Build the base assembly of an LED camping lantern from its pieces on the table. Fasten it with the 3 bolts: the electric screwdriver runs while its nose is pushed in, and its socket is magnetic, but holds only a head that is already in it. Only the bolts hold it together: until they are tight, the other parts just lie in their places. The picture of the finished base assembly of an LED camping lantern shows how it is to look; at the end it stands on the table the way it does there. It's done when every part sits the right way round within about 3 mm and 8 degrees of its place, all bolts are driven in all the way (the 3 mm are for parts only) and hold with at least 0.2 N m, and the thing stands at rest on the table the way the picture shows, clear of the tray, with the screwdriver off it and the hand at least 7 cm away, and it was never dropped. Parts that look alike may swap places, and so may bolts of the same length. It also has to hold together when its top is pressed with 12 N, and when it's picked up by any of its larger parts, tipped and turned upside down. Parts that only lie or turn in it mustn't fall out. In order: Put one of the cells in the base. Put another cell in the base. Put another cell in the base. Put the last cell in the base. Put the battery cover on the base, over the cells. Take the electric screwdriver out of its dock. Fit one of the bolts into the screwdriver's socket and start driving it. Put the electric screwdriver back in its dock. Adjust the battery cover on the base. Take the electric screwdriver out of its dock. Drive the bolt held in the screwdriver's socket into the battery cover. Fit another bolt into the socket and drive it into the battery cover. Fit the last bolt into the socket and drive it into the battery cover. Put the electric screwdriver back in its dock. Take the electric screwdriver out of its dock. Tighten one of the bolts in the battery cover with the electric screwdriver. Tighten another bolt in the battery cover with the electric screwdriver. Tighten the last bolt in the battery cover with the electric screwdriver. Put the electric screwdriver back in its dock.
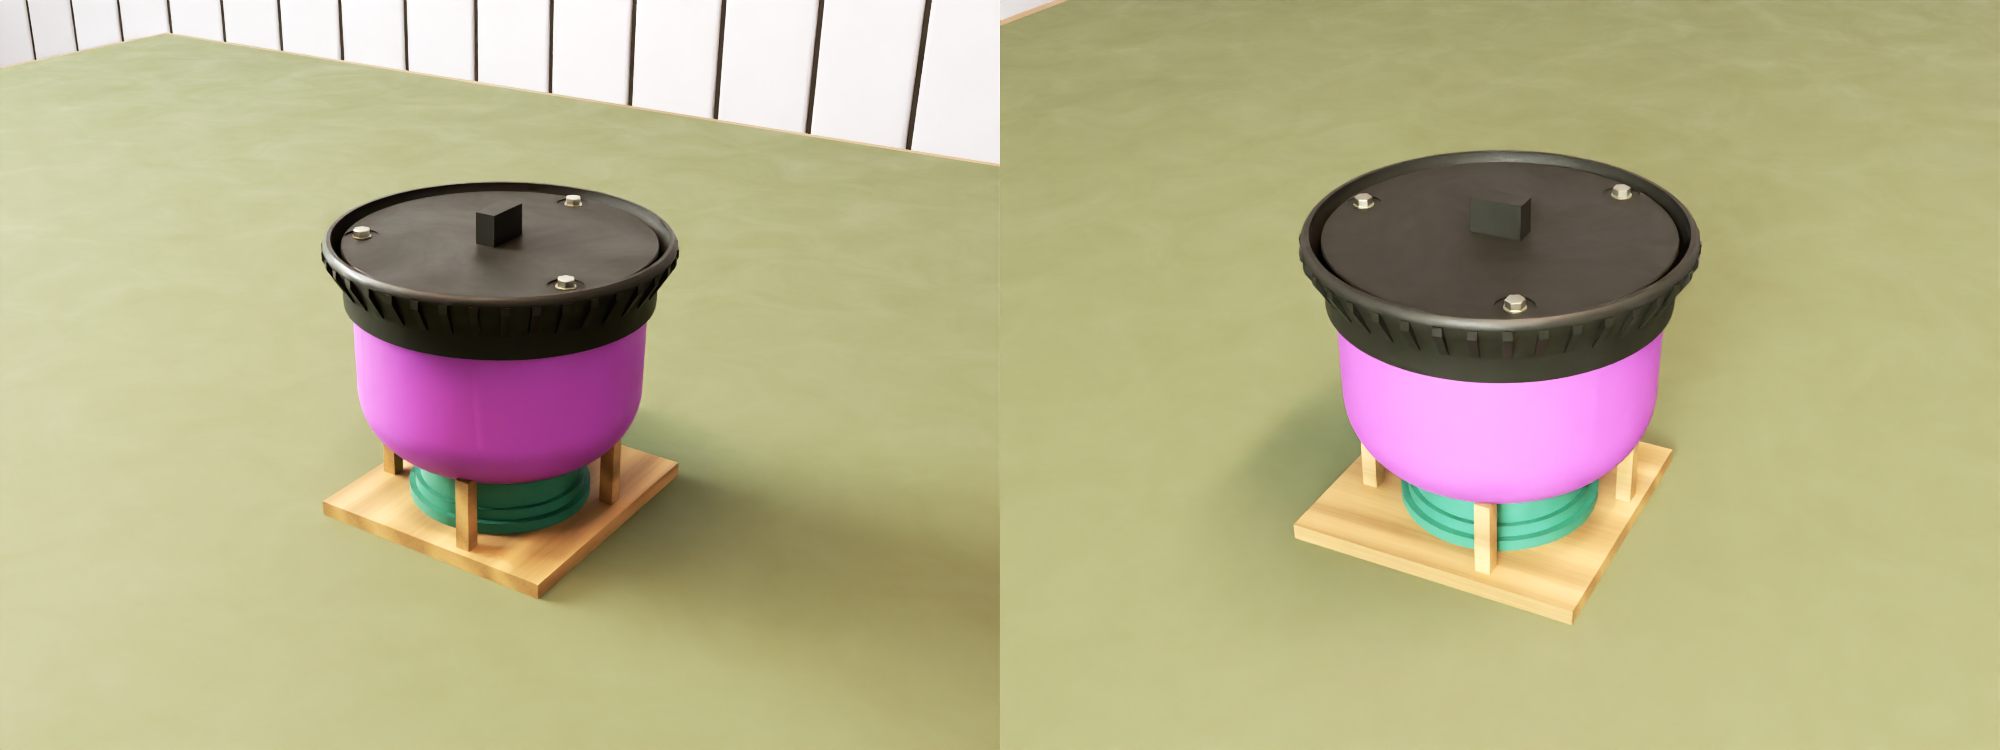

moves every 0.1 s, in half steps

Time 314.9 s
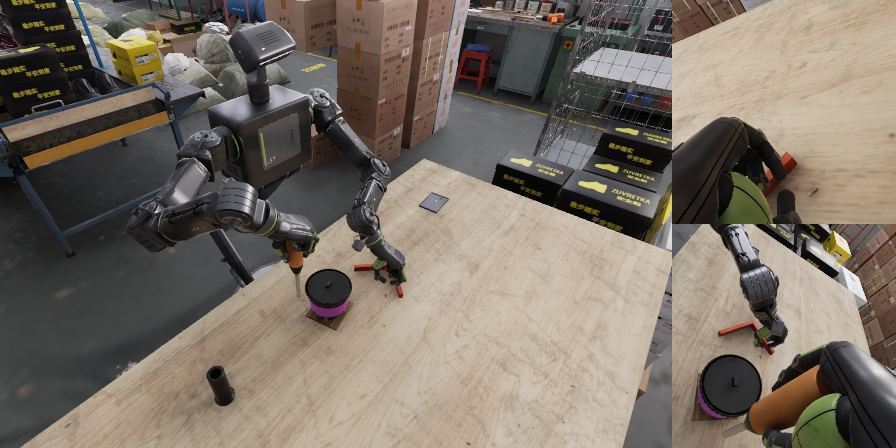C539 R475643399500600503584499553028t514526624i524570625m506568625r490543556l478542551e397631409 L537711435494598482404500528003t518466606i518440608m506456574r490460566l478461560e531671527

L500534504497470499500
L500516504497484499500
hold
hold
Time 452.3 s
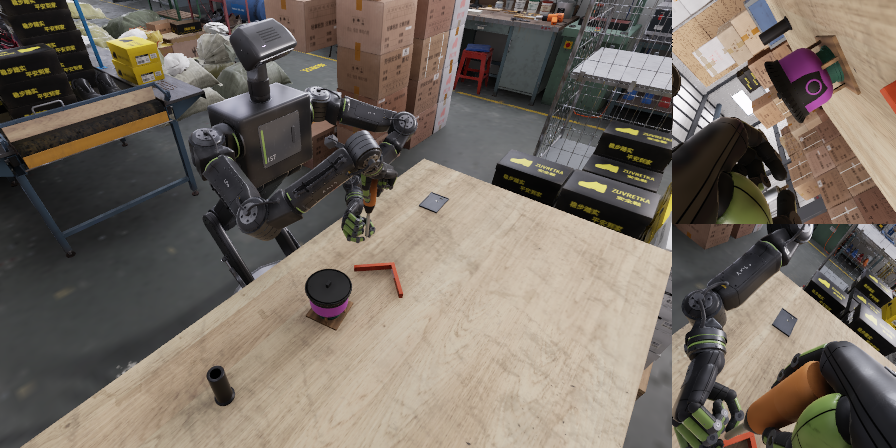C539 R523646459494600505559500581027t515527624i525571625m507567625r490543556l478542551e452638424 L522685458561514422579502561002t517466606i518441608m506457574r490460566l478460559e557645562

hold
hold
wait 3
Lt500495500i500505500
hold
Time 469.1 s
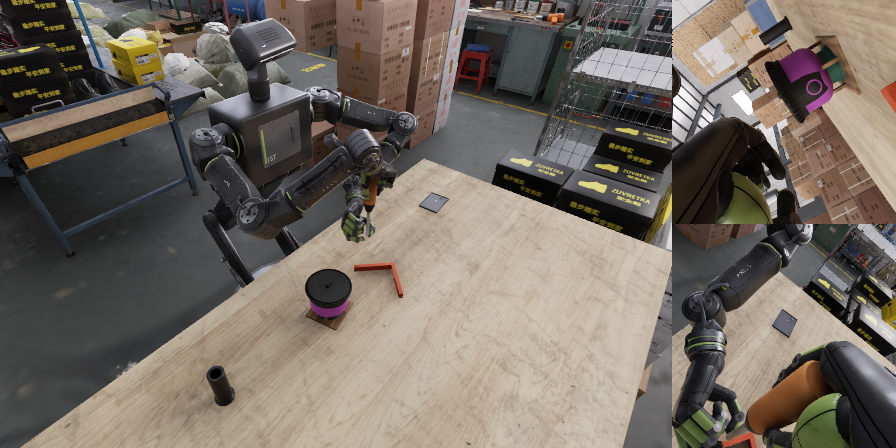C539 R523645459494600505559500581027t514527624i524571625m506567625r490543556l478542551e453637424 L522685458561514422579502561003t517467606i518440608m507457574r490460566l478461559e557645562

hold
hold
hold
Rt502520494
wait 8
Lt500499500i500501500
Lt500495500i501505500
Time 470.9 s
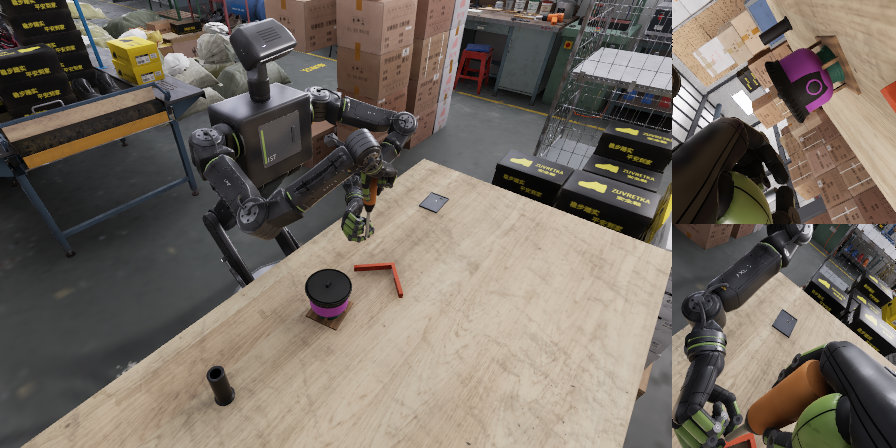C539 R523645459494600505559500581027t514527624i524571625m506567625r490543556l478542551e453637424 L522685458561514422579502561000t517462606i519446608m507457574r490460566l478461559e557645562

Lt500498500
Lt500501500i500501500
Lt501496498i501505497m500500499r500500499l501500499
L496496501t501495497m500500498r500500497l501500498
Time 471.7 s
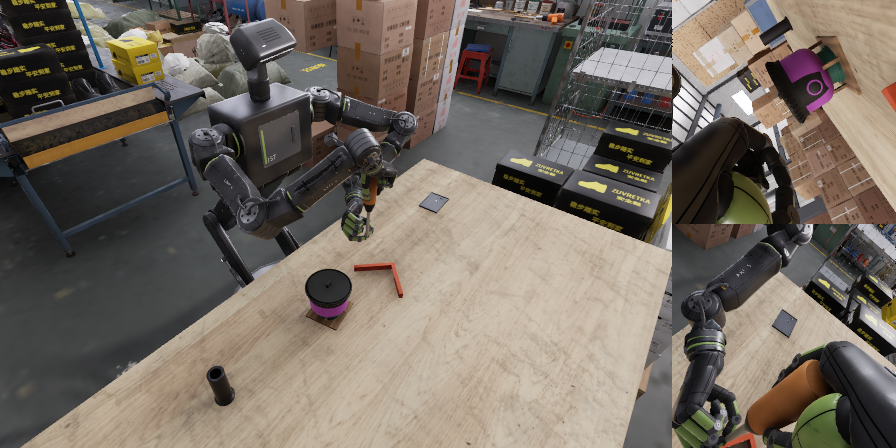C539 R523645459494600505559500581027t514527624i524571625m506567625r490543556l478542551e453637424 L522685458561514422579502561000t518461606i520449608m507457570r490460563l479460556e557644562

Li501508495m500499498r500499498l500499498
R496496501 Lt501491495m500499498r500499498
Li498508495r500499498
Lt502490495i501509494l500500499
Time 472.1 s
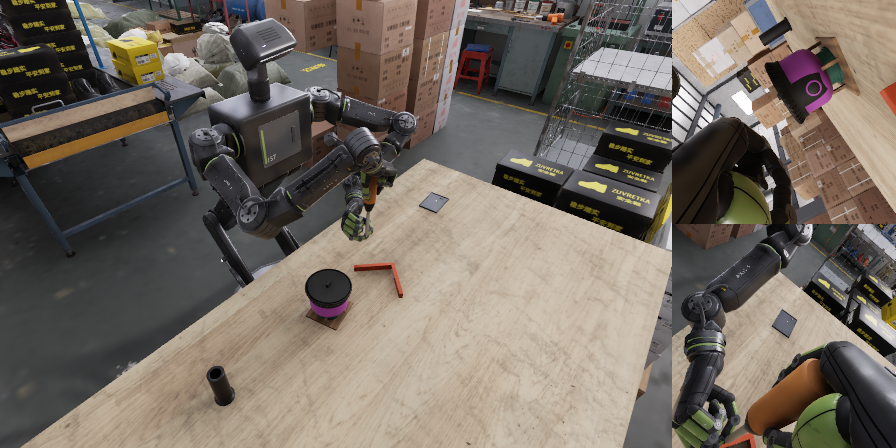C539 R522644459494600505559500581027t514527624i524571625m506567625r490543556l478542551e453637424 L522685458560515422579502561000t516459606i520451607m507456567r490459560l479459554e557645562

Lm500500499r500500499
Lt503489494i502510493r500500499l500500499
Lt503488493i502511492m500500498r500500499
Lt503487492r500499498
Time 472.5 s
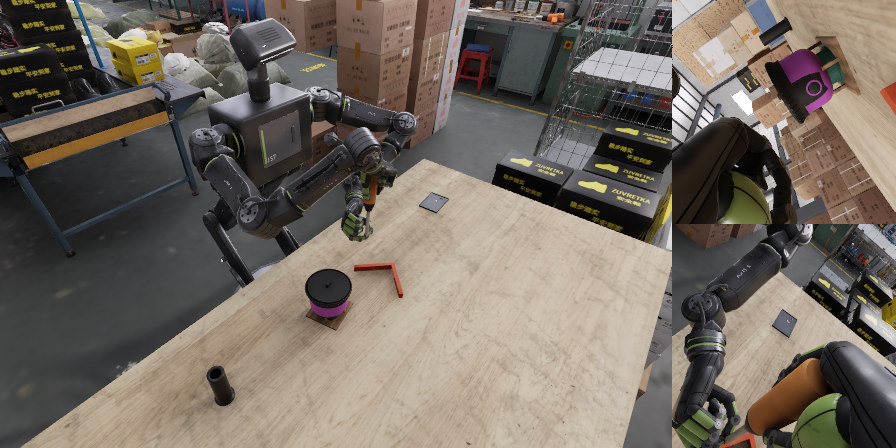C539 R522644459494600505559500581027t514527624i524571625m506567625r490543556l478542551e453637424 L522685458561514422579502561000t516459606i520451608m507456566r490458559l478459553e557645562

Li502512491l500499499
Lt503486491i503513490m500500499
Lt503485491
Li503514489m500500499l500500499
Lt503484490r499500499
Lt504484489i504515488m500499499
Lm500499499r500499499
Lr500499499
Lm500500499
Ll500499499
hold
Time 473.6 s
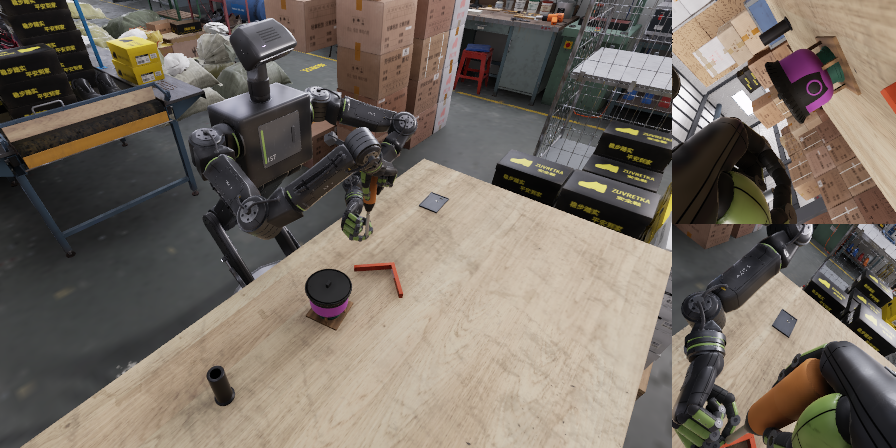C539 R522644459494600505559500581026t514527624i524571625m506567625r490543556l478542551e453637424 L522685458561514422579502561000t516459606i519451608m507455563r490457556l478458551e557645562

Lt504483489
hold
hold
hold
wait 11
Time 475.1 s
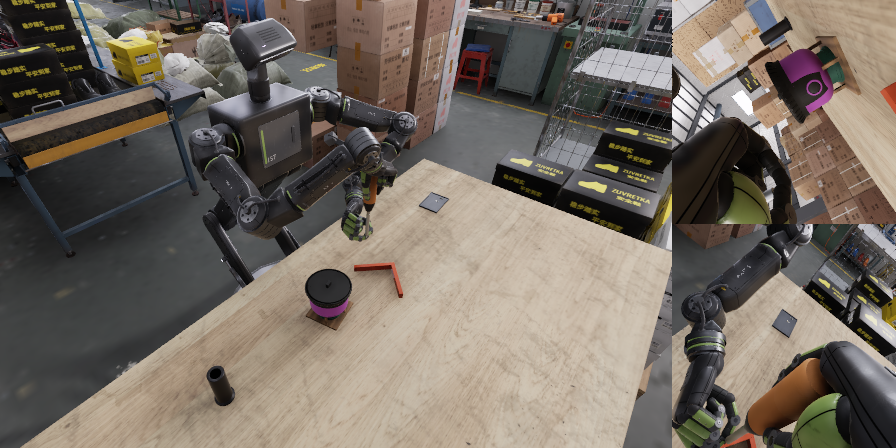C539 R522644459494600505559500581026t514527624i524571625m506567625r490543556l478542551e453637424 L522685458561514422579502561000t516459606i519451608m507455563r490457556l478458551e557645562

hold
hold
hold
hold
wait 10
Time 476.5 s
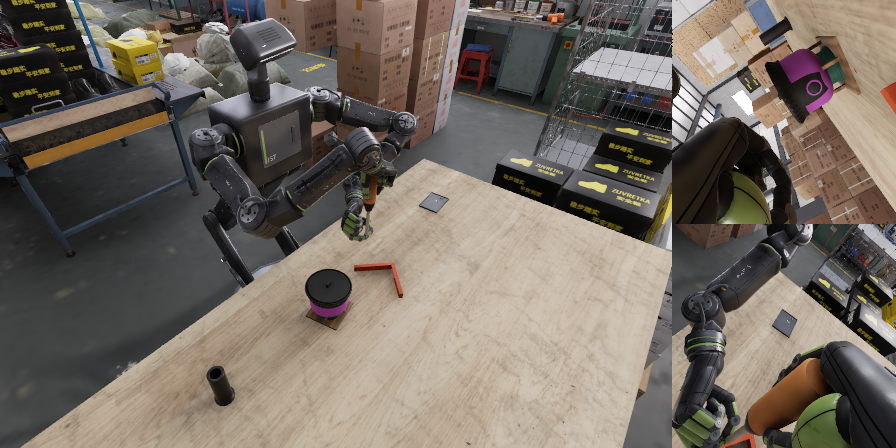C539 R522644459494600505559500581026t514527624i524571625m506567625r490543556l478542551e453637424 L522685458561514422579502561000t516459606i519451608m507455563r490457556l478458551e557645562

Rt501520494
hold
hold
hold
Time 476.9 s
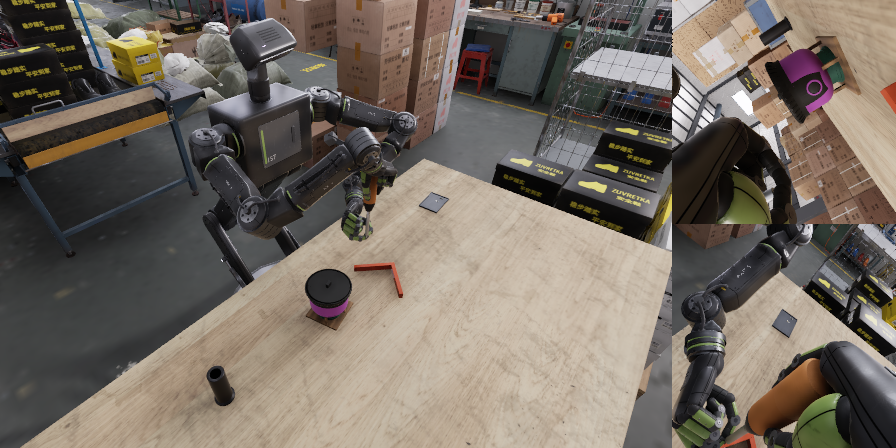C539 R522644459494600505559500581026t513527624i524571625m506567625r490543556l478542551e453637424 L522685458561514422579502561000t516459606i519451608m507455563r490457556l478458551e557645562

Rt503519494
hold
hold
hold
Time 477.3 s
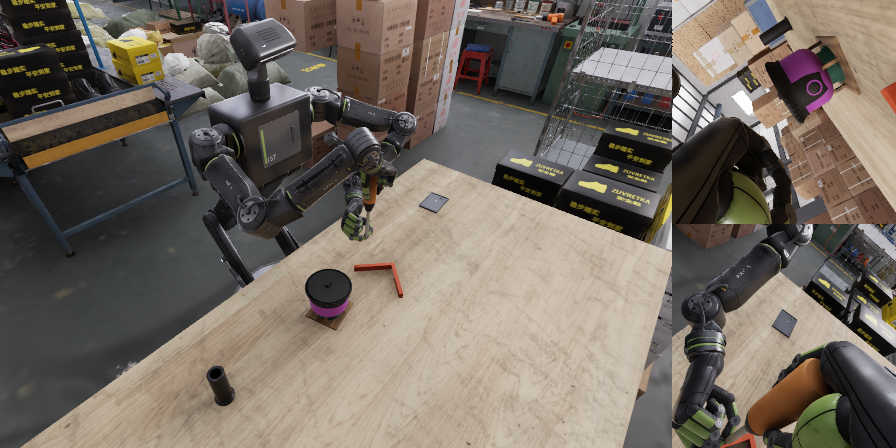C539 R523644459494600505559500581027t514527624i524571625m506567625r490543556l478542551e453637424 L522685458561514422579502561000t516459606i519451608m507455563r490457556l478458551e557645562

hold
hold
Rm501493498
hold
hold
Rt502520494
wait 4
Rt503520494
hold
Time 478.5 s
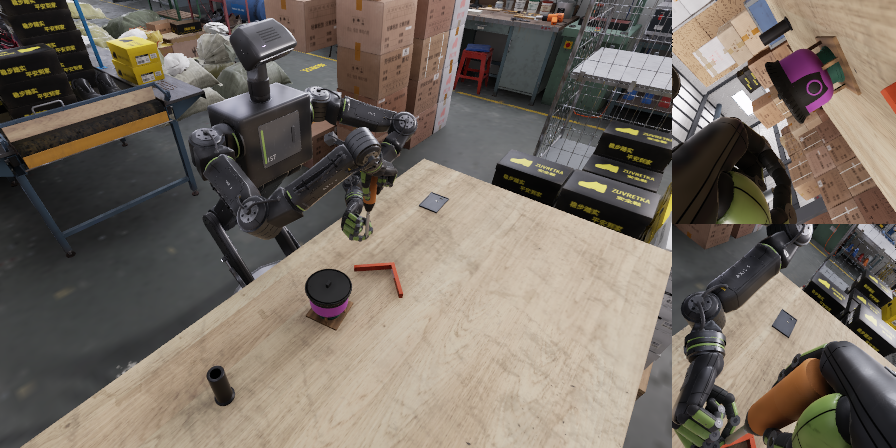C539 R523644459494600505559500581027t514527624i524571625m507567625r490543556l478542551e453637424 L522685458561514422579502561000t516459606i519451608m507455563r490457556l478458551e557645562

hold
Rm499493497
hold
hold
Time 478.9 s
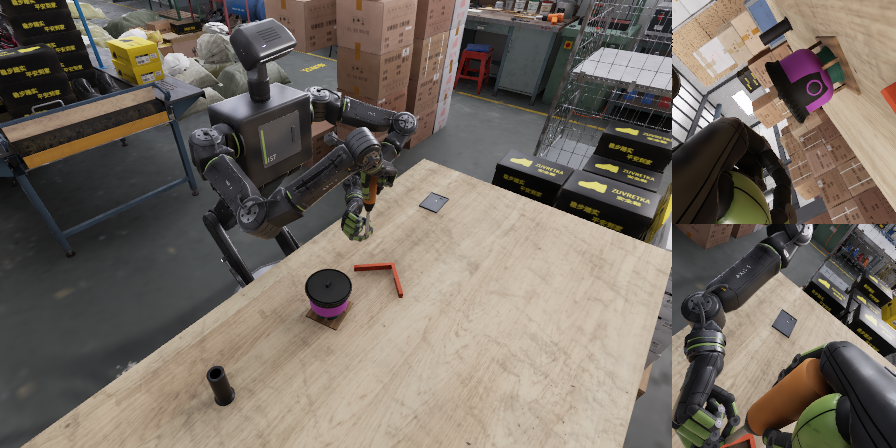C539 R523644459494600505559500581027t515527624i524571625m506566624r490543556l478542551e453637424 L522685458561514422579502561000t516459606i519451608m507455563r490457556l478458551e557645562

hold
hold
hold
hold
hold
hold
Rt502520494
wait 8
L498496501i504515488
R498494501 Lt504487492i503511491m500500502r500501501l501501501
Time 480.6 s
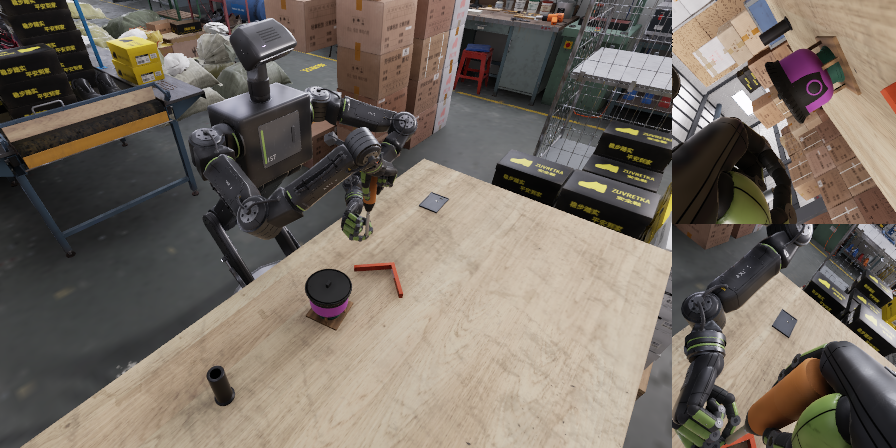C539 R522644459494600505559500581027t514527624i524571625m506566624r490543556l478542551e453637424 L522685458561514422579502561000t516459606i519451608m507455563r490457556l478458551e557645562

R497486499 Lt502497497i500500496m500501505r500502503l501501503
R497476499502500499500 L498498501t502506501i499490500m499500507r500503507l501504506
R500464500504500499500 Lt502508501i499489500m499501508r500502508l500502505
R504450500 Lt501508502
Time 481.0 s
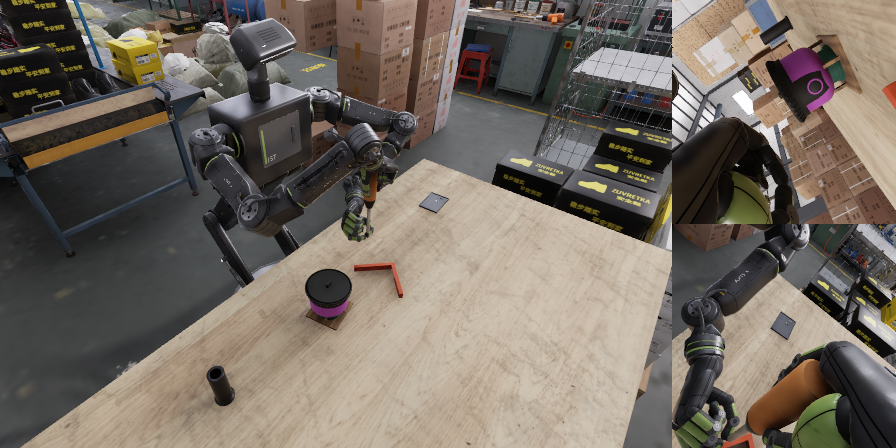C539 R523640459494600506559499581027t514527624i524571625m506566624r490543556l478542551e454635424 L522685458561514422579502561000t518463606i519443607m506456570r490460562l478461556e557645562

R506438500504500499500e513452506 Lt500504500m500501504r500499503l501500502
R505430496e508438504 L496492501493500494500m500500502r500500502l501500502
R506428493504500499500e506432504 L496484501482500485500e497522503
R505438496m501494498e501440504 L498482501475500479500l500500502
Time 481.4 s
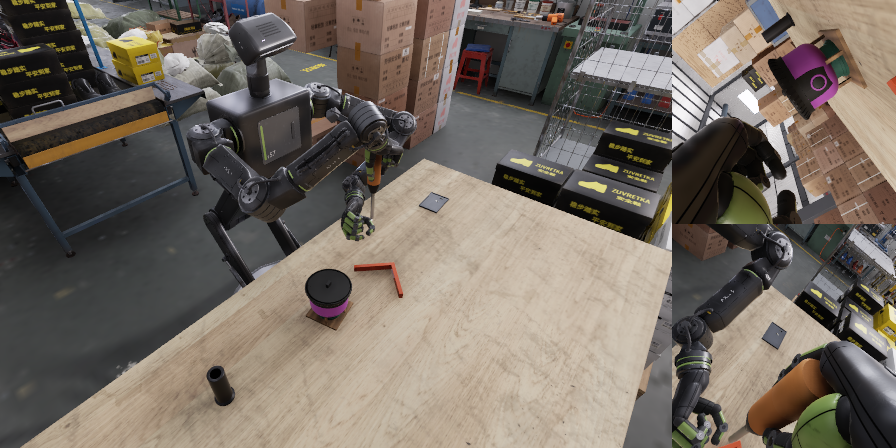C539 R524628459494600508559497581027t514527624i524571625m506566624r490543556l478542551e456622425 L522683458561509421579502561003t518466606i518440608m506456574r490460566l479461558e556645562

R501448497503502501500e500448506 L501480502474500478500
R499460503502500499500 L503472501473498478500
R498486501 L501480502473498478500
L502476499472500476500
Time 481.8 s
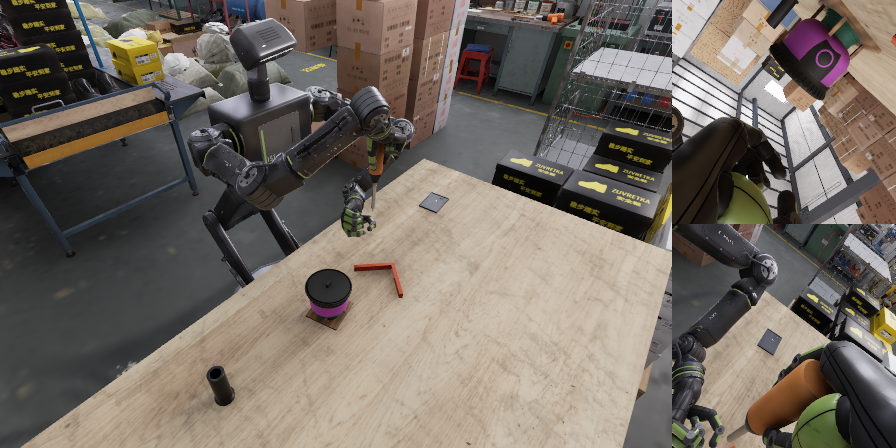C539 R525620458494599510559496581027t514527624i524571625m507567625r490543556l478542551e456616426 L522678458561481423579501562004t518467606i518440608m506456574r490460566l479461560e555652563

L504478499474500476500e496510491
L502476499473500478500
L500476500473500478500
L500476500473500478500
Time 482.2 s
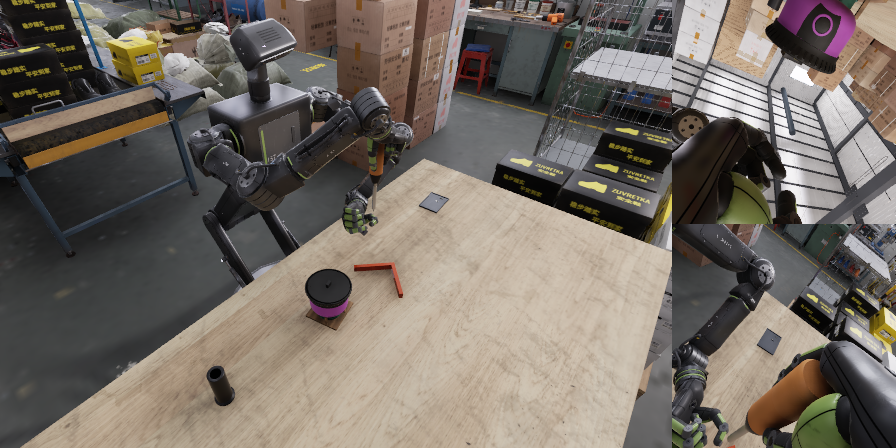C539 R525620458494599510559496581027t514527624i524571625m507567625r490543556l478542551e456616426 L523672458555456429579501561004t518467606i518440608m506456574r490460566l479461560e554654561

L502476499473500478500
L501476497473500478500
L501476497473500478500e495502474
L499478498475500479500
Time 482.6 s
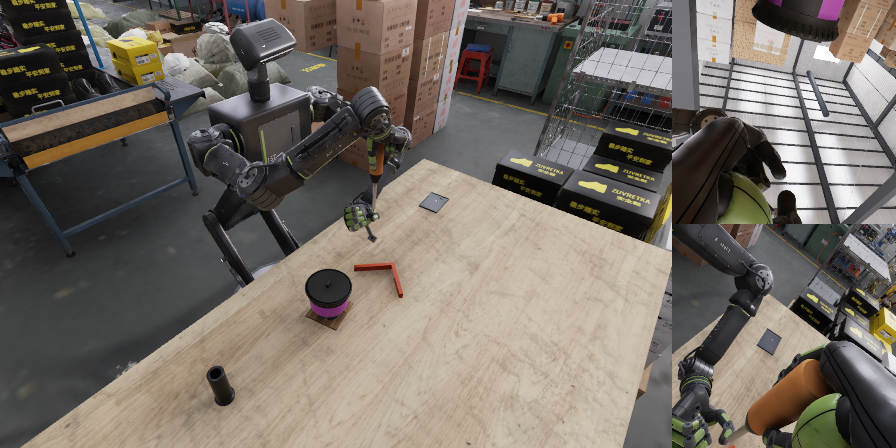C539 R525620458494599510559496581027t514527624i524571625m507567625r490543556l478542551e456616426 L524666458546434441579500561004t518467606i518440608m506456574r490460566l479461560e553656557

L500480500478500481500
L498486501484500487500
L498492501
hold
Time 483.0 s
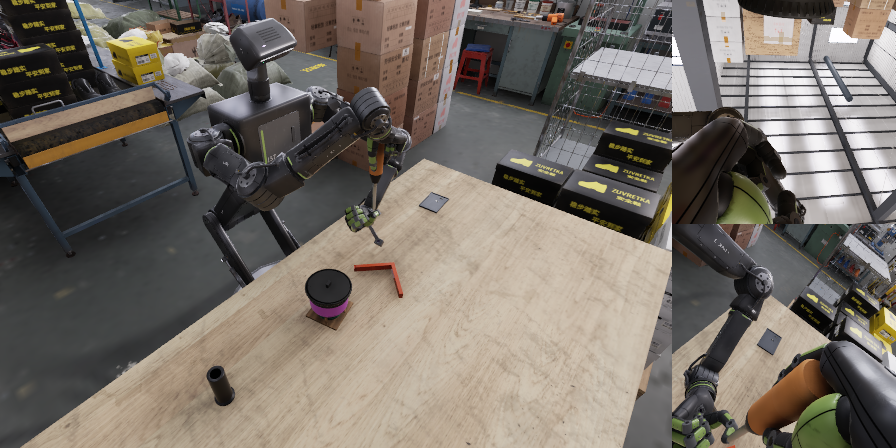C539 R525620458494599510559496581027t514527624i524571625m507567625r490543556l478542551e456616426 L524663458539424449579500561004t518467606i518440608m506456574r490460566l479461560e552656555

hold
hold
hold
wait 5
L498496501
